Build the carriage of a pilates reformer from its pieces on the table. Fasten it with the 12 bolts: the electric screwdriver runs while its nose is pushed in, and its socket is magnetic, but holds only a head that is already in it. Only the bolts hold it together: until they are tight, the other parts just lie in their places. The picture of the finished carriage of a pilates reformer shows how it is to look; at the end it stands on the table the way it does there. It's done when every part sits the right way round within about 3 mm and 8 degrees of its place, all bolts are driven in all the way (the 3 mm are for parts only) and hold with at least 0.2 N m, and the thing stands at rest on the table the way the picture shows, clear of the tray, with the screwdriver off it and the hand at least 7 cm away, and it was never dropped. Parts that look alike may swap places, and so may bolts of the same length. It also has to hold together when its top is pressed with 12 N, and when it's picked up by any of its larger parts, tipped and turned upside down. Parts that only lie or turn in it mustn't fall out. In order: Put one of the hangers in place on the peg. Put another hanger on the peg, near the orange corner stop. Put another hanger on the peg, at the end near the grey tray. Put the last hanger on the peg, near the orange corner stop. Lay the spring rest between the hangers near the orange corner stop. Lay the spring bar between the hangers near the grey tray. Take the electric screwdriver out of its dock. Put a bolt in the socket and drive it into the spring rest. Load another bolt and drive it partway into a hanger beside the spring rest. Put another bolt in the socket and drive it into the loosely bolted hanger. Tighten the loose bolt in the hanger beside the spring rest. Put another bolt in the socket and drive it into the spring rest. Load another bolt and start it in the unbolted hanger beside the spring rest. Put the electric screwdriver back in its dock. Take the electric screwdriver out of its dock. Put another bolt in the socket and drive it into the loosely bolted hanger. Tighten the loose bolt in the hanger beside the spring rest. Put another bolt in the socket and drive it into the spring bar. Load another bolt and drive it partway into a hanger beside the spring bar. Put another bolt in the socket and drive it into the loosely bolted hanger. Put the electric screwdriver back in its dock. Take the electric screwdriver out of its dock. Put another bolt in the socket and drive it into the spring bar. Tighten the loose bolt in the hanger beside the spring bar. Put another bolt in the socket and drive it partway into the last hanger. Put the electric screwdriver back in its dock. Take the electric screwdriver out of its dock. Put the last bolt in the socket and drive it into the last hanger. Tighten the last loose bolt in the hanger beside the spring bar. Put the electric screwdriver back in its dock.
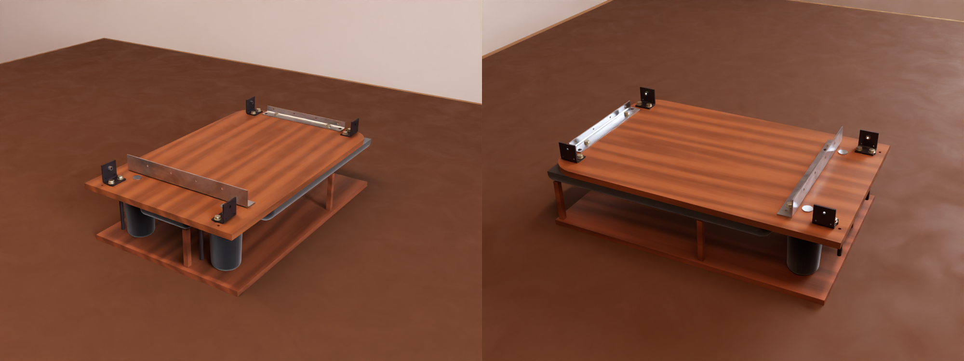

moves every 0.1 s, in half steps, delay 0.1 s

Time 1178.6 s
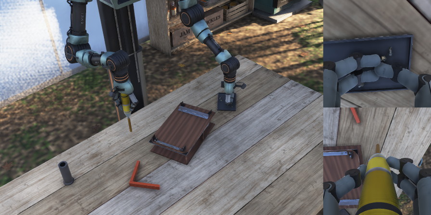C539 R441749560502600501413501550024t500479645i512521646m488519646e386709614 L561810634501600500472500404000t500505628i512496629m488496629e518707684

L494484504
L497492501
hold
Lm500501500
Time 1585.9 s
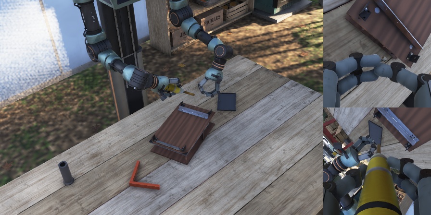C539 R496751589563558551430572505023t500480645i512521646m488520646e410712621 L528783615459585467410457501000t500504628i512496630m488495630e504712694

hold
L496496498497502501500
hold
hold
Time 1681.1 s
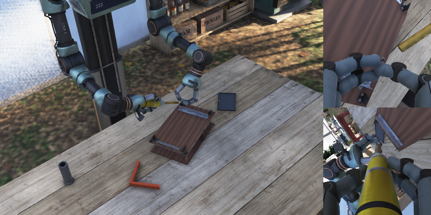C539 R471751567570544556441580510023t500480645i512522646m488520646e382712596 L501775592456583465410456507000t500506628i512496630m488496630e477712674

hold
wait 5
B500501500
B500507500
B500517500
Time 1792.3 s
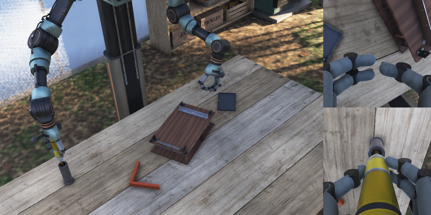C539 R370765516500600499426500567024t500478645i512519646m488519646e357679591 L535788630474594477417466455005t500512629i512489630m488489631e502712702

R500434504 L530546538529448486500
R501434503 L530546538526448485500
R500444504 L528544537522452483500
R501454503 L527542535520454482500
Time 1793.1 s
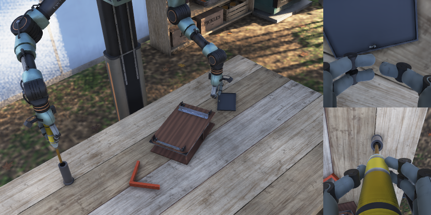C539 R371748516500600499426500567024t500478645i512519646m488518646e348667589 L546806642500600499459499409005t500512629i512489630m488489631e503711699

L500498504
hold
hold
hold
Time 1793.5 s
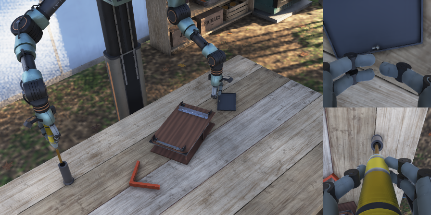C539 R371748516500600500426500567024t500478645i512519646m488518646e348667589 L546806643501600500461500408005t500512629i512489630m488489631e503711699

hold
hold
hold
hold
hold
hold
hold
hold
hold
hold
hold
hold
hold
hold
hold
hold
R500494504
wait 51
L500500504503498499500t500505500i500495500m500495500
L504500512510490498500t500507500i500493500m500493500
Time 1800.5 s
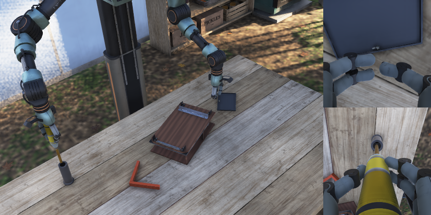C539 R371748516500600500426500567024t500478645i512519646m488518646e348667590 L546806643501600500461500408006t500512629i512489630m488489631e503711699

L509500521515480495500
L512504529523472492500
L512510533527470492500
L509514525521478496500i500499500
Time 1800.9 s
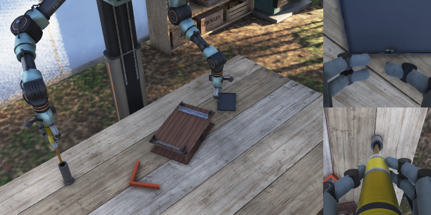C539 R370748516500600500426500567024t500478645i512519646m488518646e348667590 L548807648505598517479517404019t500518629i512483631m488482631e505710694

L505518515512488498500
L503518508
L503516503500498500500
L510510502
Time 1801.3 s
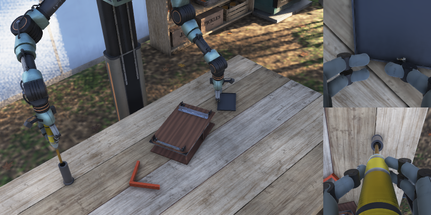C539 R371748516500600500426500567024t500478645i512519646m488518646e348667590 L549812650504597522485523404019t500519629i512482631m488482631e509708689

L516506502
L519502501
L519502501
L511500500
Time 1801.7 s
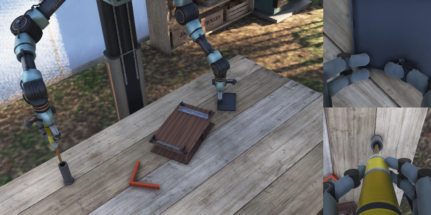C539 R370748516500600500426500567024t500478645i512519646m488518646e348667590 L553813650504597522485523404019t500519629i512482631m488482631e513707687

hold
Lt500501501
hold
L501498503
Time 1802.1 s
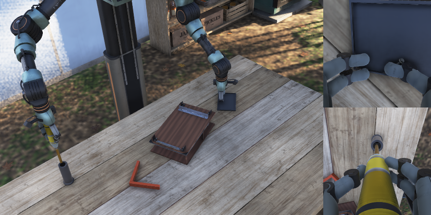C539 R370748516500600500426500567024t500478645i512519646m488518646e348667590 L553813650504597522485522404019t500519629i512482631m488482631e514706686

Lt500501501
hold
L501500503t500501501
hold
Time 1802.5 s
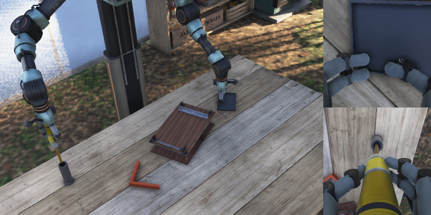C539 R370748516500600500426500567024t500478645i512519646m488518646e348667590 L553813649504597522485522404019t500519629i512482631m488482631e514706686

hold
Lt500502501
hold
hold
L498488504
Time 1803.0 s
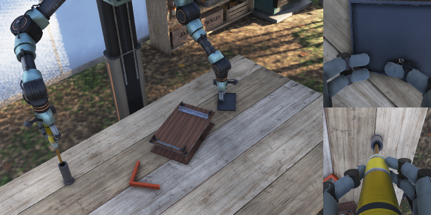C539 R370748516500600500426500567024t500478645i512519646m488518646e348667590 L553813649504597522485522404020t500519629i512482631m488482631e514706686

L497470503
L494468498495516502500t500500499
L496482490483542504500t500498499i500501500m500501500
L497494486477556508500t500494500i500505500m500505500
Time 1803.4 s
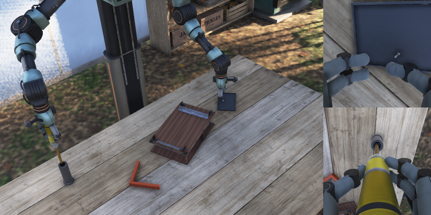C539 R371748516500600500426500567024t500478645i512519646m488518646e348667590 L553808648505599516471517406020t500520629i512482631m488482631e508709693

L500498485478558511500t500495500
L503500486481550509500t500496500i500505500m500505500
L505502489486538507500t500497500i500504500
L502504494493522506500t500501500i500501500m500501500
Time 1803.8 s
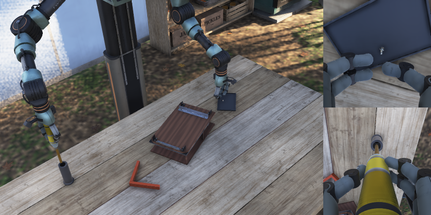C539 R371748516500600500426500567024t500478645i512519646m488518646e348667589 L553808644502600501437502422009t500514630i512488631m488488631e508710697

L500500500497508503500t500499499i500502499m500503499
Lt500498498i500503499m500503499
hold
Lt500498499m500502499
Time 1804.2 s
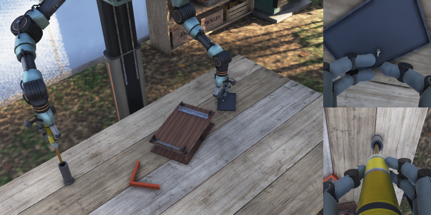C539 R370748516500600500426500567024t500478645i512519646m488518646e348667590 L553808644501600500435500424005t500513628i512490630m488490630e509710697

Lt500499502i500499501m500499501
Lt500500502i500498501m500498501
Lt500500501
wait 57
L499502502
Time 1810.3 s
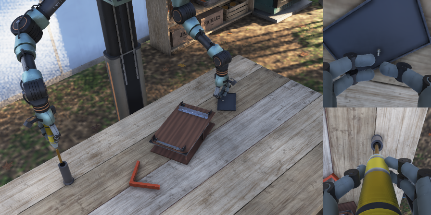C539 R371748516500600500426500567024t500478645i512519646m488518646e348667590 L553808644501600500435500424006t500512630i512489631m488489631e509710697

L500514500
L501524498
L500522500
L501518503
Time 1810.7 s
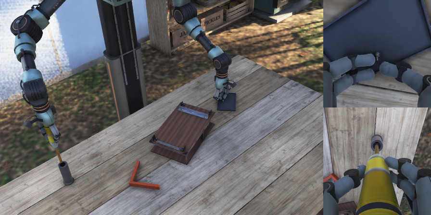C539 R371748516500600500426500567024t500478645i512519646m488518646e348667590 L553812643500600500435500424006t500512630i512489631m488489631e511709694

L501514503
L501510503t500495500i500505500m500505500
hold
Lt500496500i500505500m500505500
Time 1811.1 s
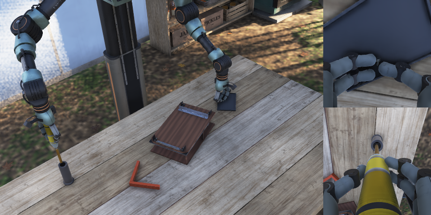C539 R370748516500600499426500567024t500478645i512519646m488518646e348667590 L553814643501600500435500424000t500508629i512492630m488493630e513708692

Lt500501500i500500501m500500501
Lt500499499i500501499m500501499
Lt500497498i500503499m500503499
Lt500495497i500503498m500503498
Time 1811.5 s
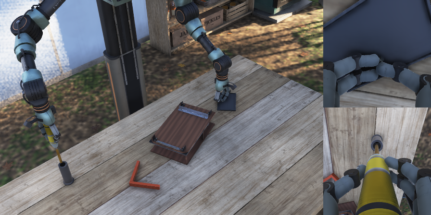C539 R371748516500600500426500567024t500478645i512519646m488518646e348667590 L553815643501600500435500424000t500507628i512495629m488495629e513708692

Lt500497498i500502499m500502499
Lt500499500i500501500m500501500
hold
hold
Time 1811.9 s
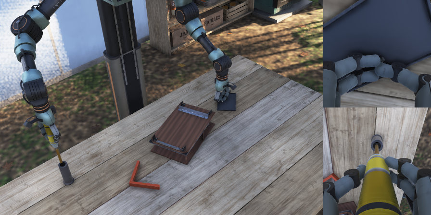C539 R371748516500600500426500567024t500478645i512519646m488518646e348667590 L553815643501600500435500424000t500506628i512496629m488496629e513708692

hold
hold
L498500506
L498496506
L498488504
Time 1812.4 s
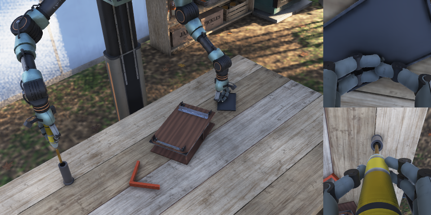C539 R371748516500600500426500567024t500478645i512519646m488518646e348667590 L553815643501600500435500424000t500506628i512496629m488496629e512708693

L498480504
L496476505
L494476508
L495478507
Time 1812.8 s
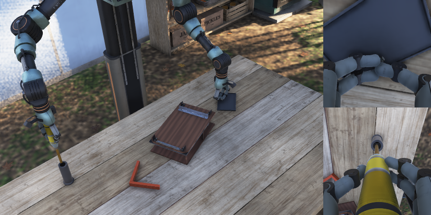C539 R371748516500600500426500567024t500478645i512519646m488518646e348667590 L552810644501600500435500424000t500506628i512496629m488496629e509710697

L498488506
hold
hold
L502498501
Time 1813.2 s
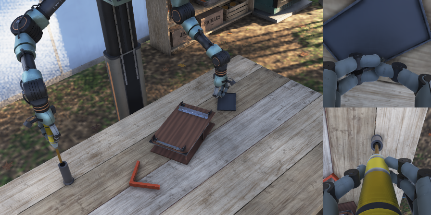C539 R370748516500600500426500567024t500478645i512519646m488518646e348667590 L551808644501600500435500424000t500506628i512496629m488496629e508710698

hold
hold
hold
hold
hold
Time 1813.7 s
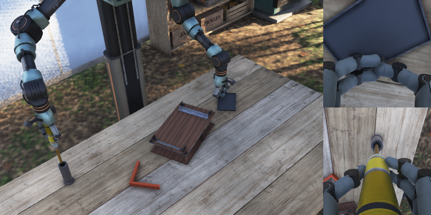C539 R371748516500600500426500567024t500478645i512519646m488518646e348667590 L551808644501600500435500424000t500506628i512496629m488496629e508710698

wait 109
R500492504 L499498502
R505476509501500498500 L492490494496508505500
R517462516502496494500 L480480485492518510500
R540470534507490488500 L467472475485530515500
R563488552512484481500 L457466467478540521500
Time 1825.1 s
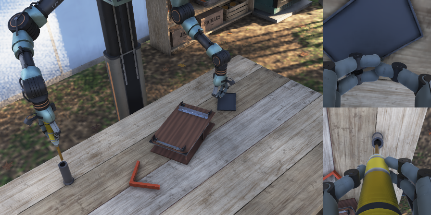C539 R373743518503600501424502565024t500478645i512519646m488518646e345660589 L548806641495600496428494431000t500506628i512496629m488496629e507711699

R576502562513482479500 L453462461472544521500
R580512563514482477500 L452460459470546520500
R583516562512482477500 L452458459466546519500
R585516557510482476500 L454456459465544516500
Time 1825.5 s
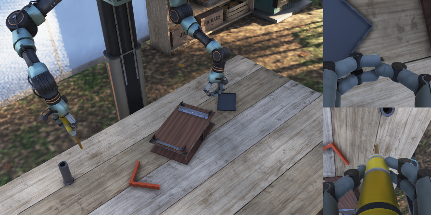C539 R390745531518598512417508555024t500478645i512519646m488518646e345665591 L537797632476595481412471462000t500506628i512496629m488496629e505711701

R585514557510482476500 L456458465464542513500
R584514558509482478500 L459462468466538510500
R584514558508482480500 L471474477474528506500
R589514558507482477500 L482484486481518505500
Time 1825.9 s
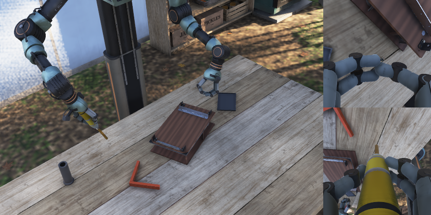C539 R407749541531593521413518546024t500478645i512519646m488518646e349674595 L529790625462587468409459495000t500506628i512496629m488496629e504712701

R592512560505484476500 L493492495488510504500
R589508558505484476500
R584502554505484476500 L501498503
R586502555505484476500
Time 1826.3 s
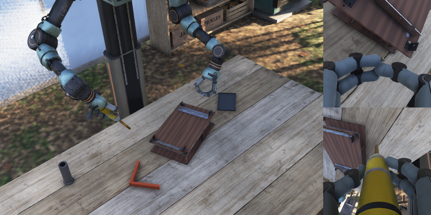C539 R429752555544584532412533534024t500478645i512519646m488518646e360690602 L526788622457583464410457508000t500506628i512496629m488496629e504712701

R588502554503484477500
R589500556503486477500
R589498556504486476500
R589498558504484476500
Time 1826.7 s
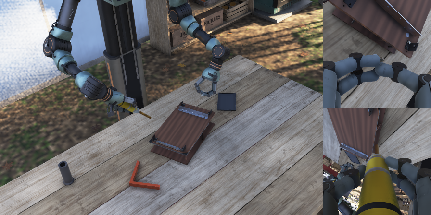C539 R449753567554574540416548525024t500478645i512519646m488518646e373701608 L526787622457583464410457507000t500506628i512496629m488496629e504712701

R587498557503486477500
R590496559501486477500
R584498558501486477500
R585500561502486475500i500477491
